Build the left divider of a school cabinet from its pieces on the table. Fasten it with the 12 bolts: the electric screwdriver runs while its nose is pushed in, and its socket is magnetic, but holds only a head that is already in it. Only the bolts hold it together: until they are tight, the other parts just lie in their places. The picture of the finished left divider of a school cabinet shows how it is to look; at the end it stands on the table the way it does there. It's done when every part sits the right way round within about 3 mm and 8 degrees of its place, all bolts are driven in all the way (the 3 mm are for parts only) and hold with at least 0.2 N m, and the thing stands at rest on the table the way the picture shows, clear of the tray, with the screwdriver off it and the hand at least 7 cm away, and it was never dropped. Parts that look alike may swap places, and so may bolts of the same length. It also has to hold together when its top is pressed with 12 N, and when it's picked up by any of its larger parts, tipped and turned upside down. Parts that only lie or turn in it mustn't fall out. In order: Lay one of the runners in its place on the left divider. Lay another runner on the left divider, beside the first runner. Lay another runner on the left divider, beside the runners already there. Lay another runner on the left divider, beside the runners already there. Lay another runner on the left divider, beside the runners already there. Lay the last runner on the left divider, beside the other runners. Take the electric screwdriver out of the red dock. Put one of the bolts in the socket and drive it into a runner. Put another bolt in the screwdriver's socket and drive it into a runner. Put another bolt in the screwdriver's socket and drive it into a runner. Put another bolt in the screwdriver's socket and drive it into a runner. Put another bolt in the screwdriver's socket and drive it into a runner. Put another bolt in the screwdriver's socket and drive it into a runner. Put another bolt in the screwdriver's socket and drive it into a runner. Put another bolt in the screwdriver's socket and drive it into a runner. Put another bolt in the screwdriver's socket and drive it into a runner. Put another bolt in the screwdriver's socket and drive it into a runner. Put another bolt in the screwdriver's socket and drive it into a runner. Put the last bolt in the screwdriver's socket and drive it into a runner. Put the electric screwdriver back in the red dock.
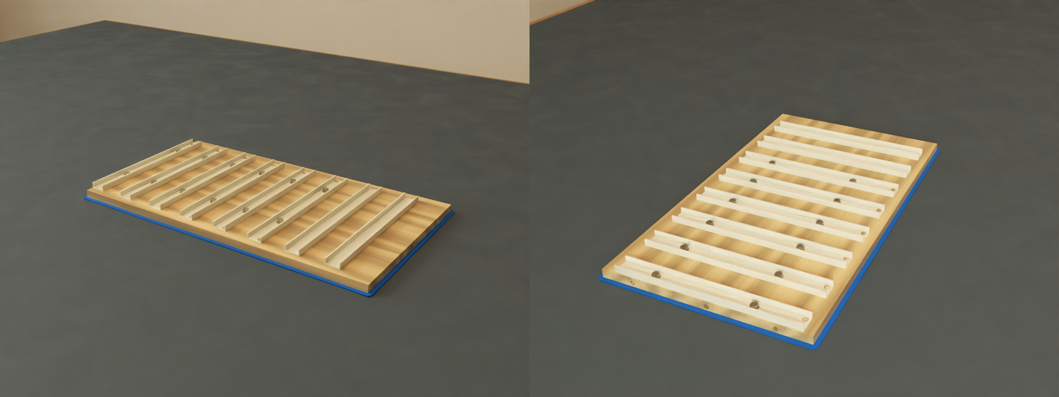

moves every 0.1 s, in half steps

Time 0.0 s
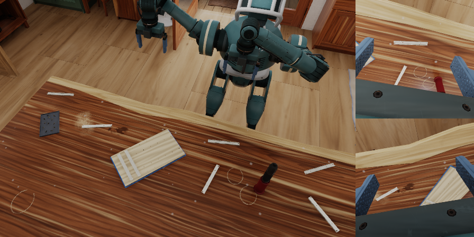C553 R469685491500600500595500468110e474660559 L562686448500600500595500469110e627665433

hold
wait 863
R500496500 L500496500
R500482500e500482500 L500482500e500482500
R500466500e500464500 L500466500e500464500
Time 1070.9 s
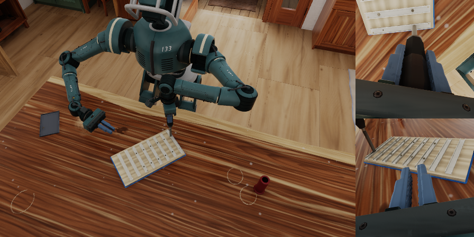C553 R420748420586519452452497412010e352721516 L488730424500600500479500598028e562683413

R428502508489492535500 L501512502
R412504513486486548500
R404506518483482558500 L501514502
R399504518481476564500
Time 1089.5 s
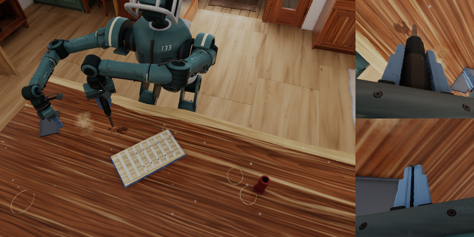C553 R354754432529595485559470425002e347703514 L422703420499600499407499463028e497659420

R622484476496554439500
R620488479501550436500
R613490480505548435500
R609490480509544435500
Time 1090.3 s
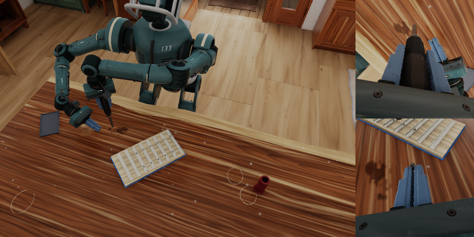C553 R407749422581538456462478410002e349713519 L422704420499600499407499463028e497659420

R600496476516516444500
R583494478514510457500
R558496486510506472500
R531498495504502487500
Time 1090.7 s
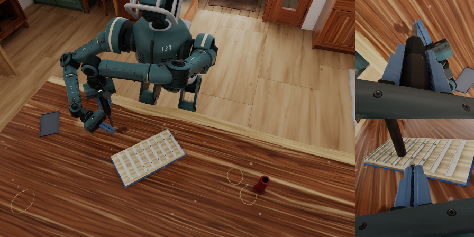C553 R422748418586518453452499412002e354724515 L422703420499600499407499463028e497659420

hold
R503500501499500498500
hold
hold
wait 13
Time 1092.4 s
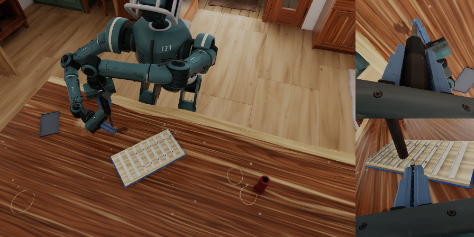C553 R423748418587517453452499412002e354725515 L422704420499600499407499463028e497659420

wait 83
L503502496
L506508490
L508514489
L506514490
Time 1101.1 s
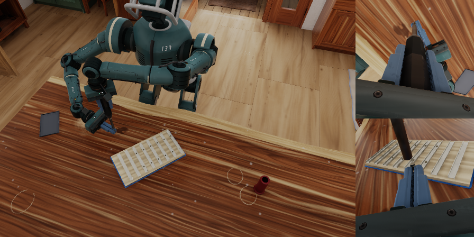C553 R423748418587517453452499412002e354725515 L423706419499600499407499463028e498660419

R500498500 L504512494
L501510497
L500508500
L500506500
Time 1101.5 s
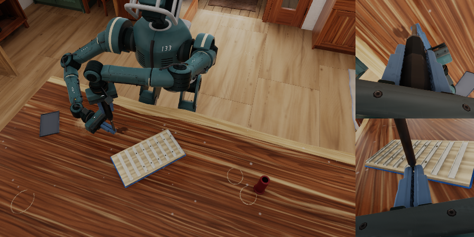C553 R423748418587517453452499412002e354725515 L424708418499600499407499463028e499661418

hold
L500504500
hold
hold
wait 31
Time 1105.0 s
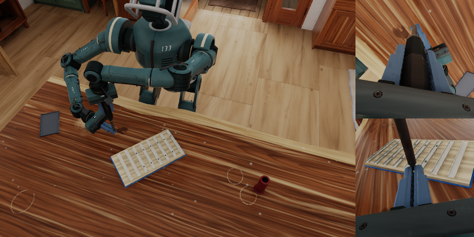C553 R423748418586517453452499412002e354725515 L424708418499600499407499463028e499662418

hold
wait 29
L496502502
L496504505
hold
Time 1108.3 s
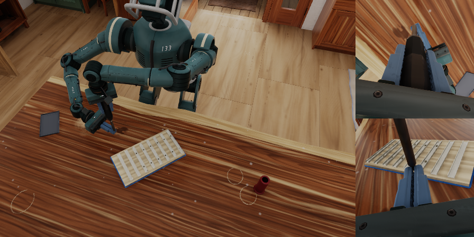C553 R423748418586517453452499412002e354725515 L423708418500600499407499462028e498662418

hold
L501502502500510500500
L502502499500528500500
L502502499502546499500
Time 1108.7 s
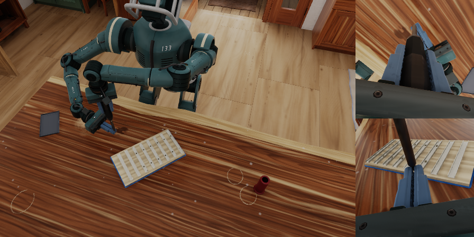C553 R423748418586517453452499412002e354725515 L423708418500600499404499471028e498662418

L502504499502564499500
L500504500500578500500
L500502500500584500500
L497502499500588500500
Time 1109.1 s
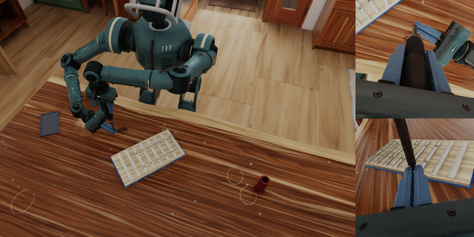C553 R423748418586517453452499412001e354725515 L423708418499600500405499533028e498664417

L496502502499590498500
L497502504499590498500
L499502503500588500500
L500502500500584500500
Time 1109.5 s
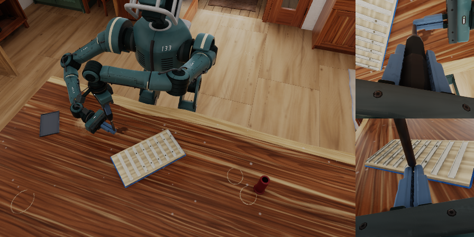C553 R423748418586517453452499412002e354725515 L422708418499600500446500584028e497666417

L498502501500580500500
L499502503500562500500
L501502502500532500500
L500500500
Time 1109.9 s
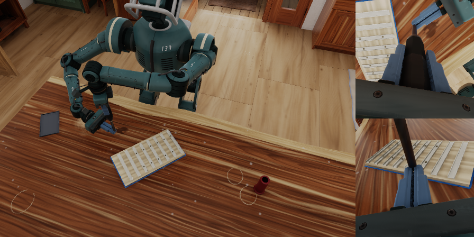C553 R423748418587517453452499412001e354725515 L422709419499600500479500598028e497667417

hold
hold
hold
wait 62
R500500500500500500514
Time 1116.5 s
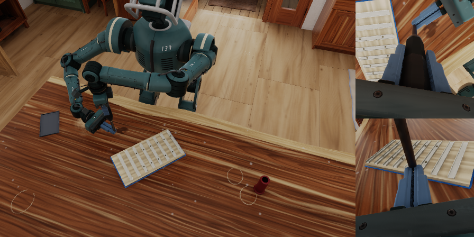C553 R423748418587517453452499412002e354725515 L422709419499600500479500598028e497668417

R500500500500500500506
L500496500
L506486499
L516474496
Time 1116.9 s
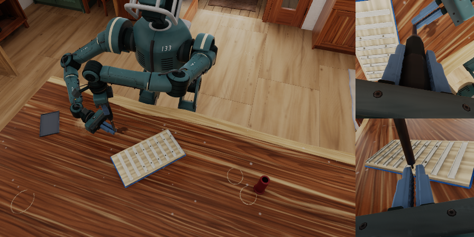C553 R423748418587517453452499412005e354725515 L423708419499600500479500598028e497667417

L544478493
L572492488
L592508482
L598518481
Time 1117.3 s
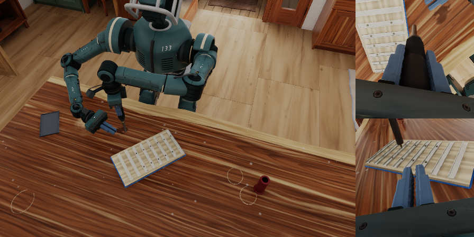C553 R423748418587517453452499412005e354725515 L437706416499600500479500598028e511667412

L599522483
L596522487
L599520487499500498500
L601520486
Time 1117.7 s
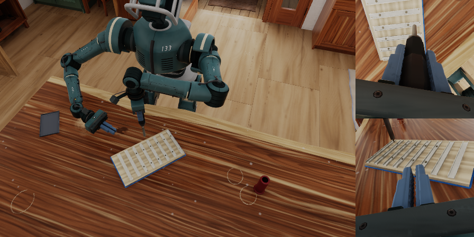C553 R423748418587517453452499412005e354725515 L461712413499600499479501598028e532671408

L601518486
L601518486e599514514
L600520485
L598522486
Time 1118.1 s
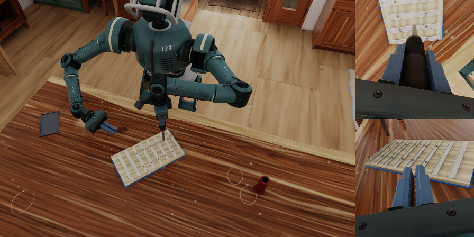C553 R423748418587517453452499412005e354725515 L483716410499600499479501598028e554675411

L592524487
L584524488
L561524491
L535524493
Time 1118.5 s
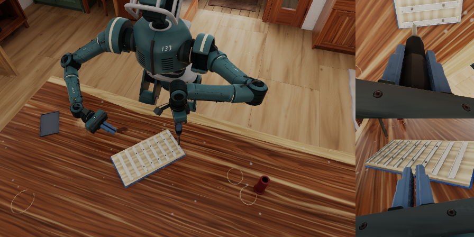C553 R423748418587517453452499412005e354725515 L499722407499600499479501598028e571680418

L514516497
hold
hold
hold
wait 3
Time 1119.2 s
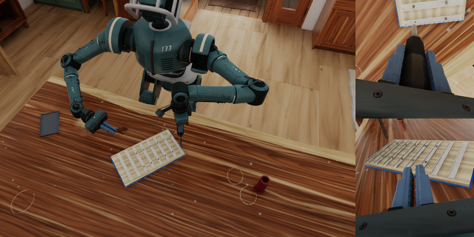C553 R423748418587517453452499412005e354725515 L500724407500600499479501598028e573682419

hold
hold
hold
hold
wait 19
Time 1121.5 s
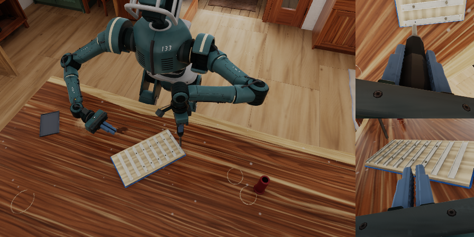C553 R423748418587517453452499412005e354725515 L500724407500600499479501598028e573682419

hold
hold
hold
hold
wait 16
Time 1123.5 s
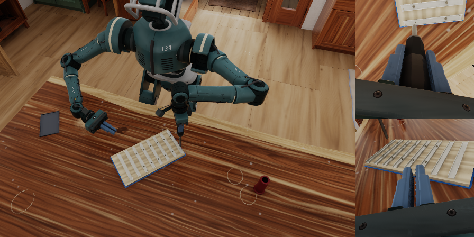C553 R423748418587517453452499412005e354725515 L500724407500600499479501598028e573682419

hold
hold
hold
hold
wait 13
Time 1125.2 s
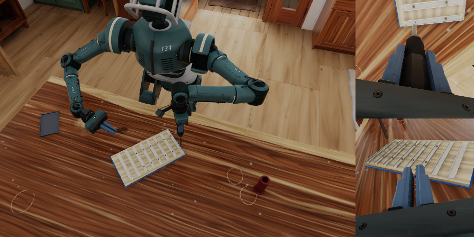C553 R423748418587517453452499412005e354725515 L500724407500600499479501598028e573682419

hold
hold
hold
hold
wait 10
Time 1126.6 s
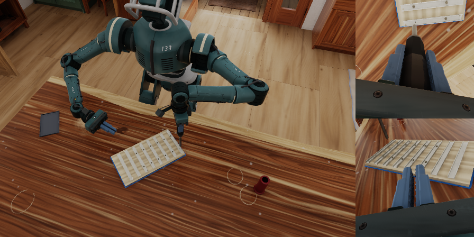C553 R423748418587517453452499412005e354725515 L500724407500600499479501598028e573682419

hold
hold
hold
hold
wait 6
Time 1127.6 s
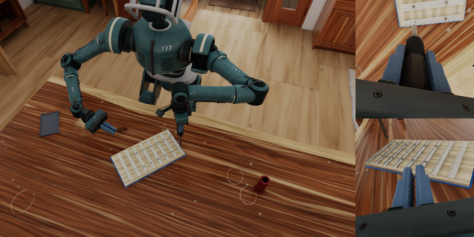C553 R423748418587517453452499412005e354725515 L500724407500600499479501598028e573682419

hold
hold
hold
hold
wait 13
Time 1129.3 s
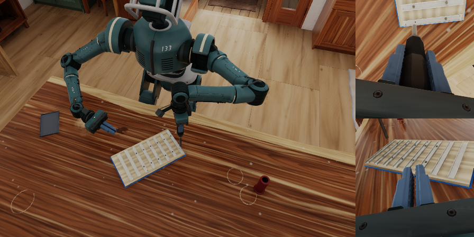C553 R423748418587517453452499412005e354725515 L500724407500600499479501598028e573682419

hold
hold
hold
hold
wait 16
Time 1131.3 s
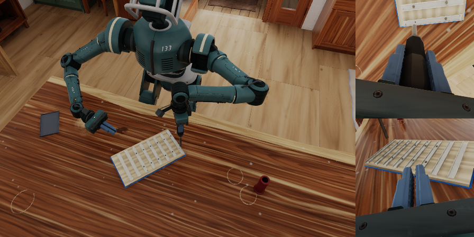C553 R423748418587517453452499412005e354725515 L500724407500600499479501598028e573682419

hold
hold
hold
hold
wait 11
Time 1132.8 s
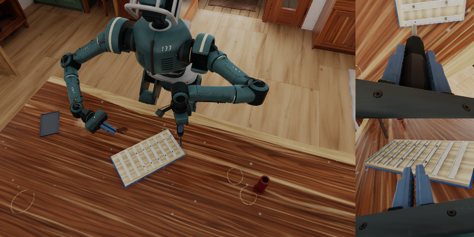C553 R423748418587517453452499412005e354725515 L500724407500600499479501598028e573682419

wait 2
L497502499
L493508499
L493512499
L493512499
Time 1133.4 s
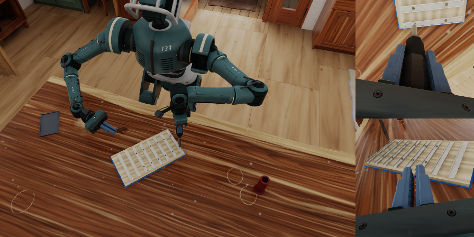C553 R423748418587517453452499412005e354725515 L499725407500600499479501598028e572682418

L496510500
L498508501
L500508500
L500508500
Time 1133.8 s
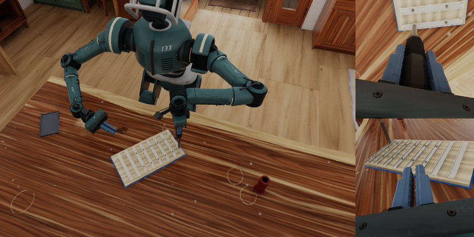C553 R423748418587517453452499412005e354725515 L498727407500600499479501598028e572683418

L500508500
hold
hold
hold
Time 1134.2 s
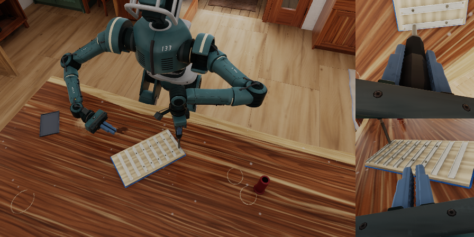C553 R423748418587517453452499412005e354725515 L498728407500600499479501598028e572683418

hold
hold
hold
hold
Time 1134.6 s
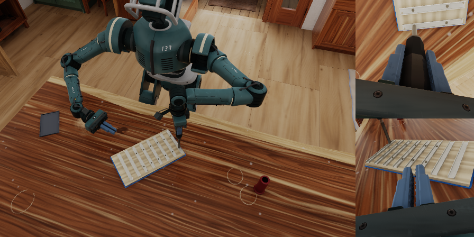C553 R423748418587517453452499412005e354725515 L498728407500600499479501598028e572683418

L500506500
hold
hold
hold
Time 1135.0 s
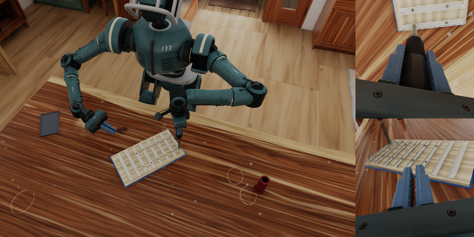C553 R423748418587517453452499412005e354725515 L498729407500600500479500598028e572684418

hold
hold
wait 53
L500504500
L499510503
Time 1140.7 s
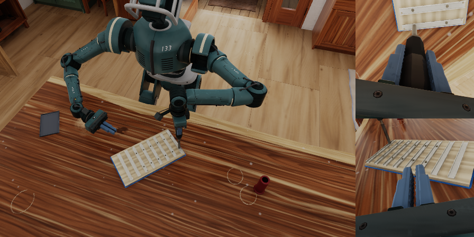C553 R423748418587517453452499412005e354725515 L498729407500600499479501598028e572684418

L501514502e503498501
Re500496500 L501516502
Le501502502
L500512500
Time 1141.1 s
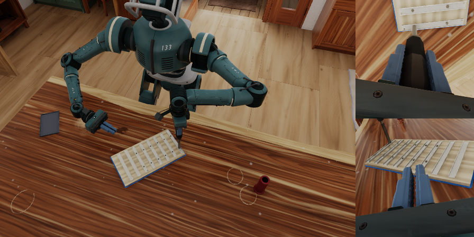C553 R423748419587517453452499412005e354724515 L498730407500600499479501598028e572684418

hold
L503512501
L503514501
hold
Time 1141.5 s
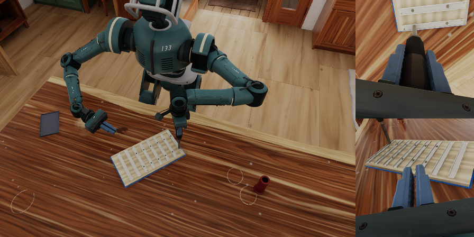C553 R423748418587517453452499412005e354724515 L498730407499600499479501598028e572683418

hold
R498500501500500500507 L501516502
R487496509
R472492519501500502513 L501516502
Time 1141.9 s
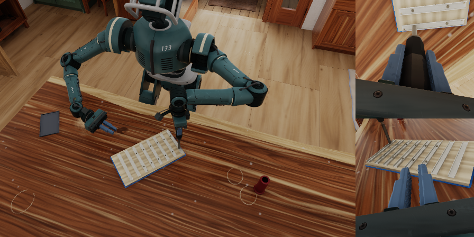C553 R422748419587517453452499412012e354724516 L498730407500600498479501598028e572683418

R455486534505500509500
R442480545512500519508 L502518499
R444474553523500540500
R449472558532498558508
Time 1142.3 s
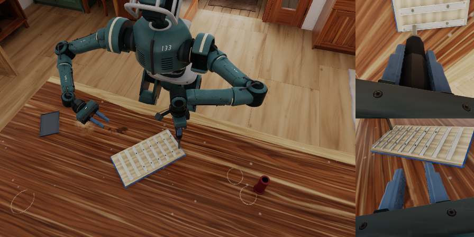C553 R411744429582535455452499412029e348709525 L498730407500600499479501598028e572683418

R451468563536498567500
R449466567541500571503
R446468566543500575500
R443468565541500576500
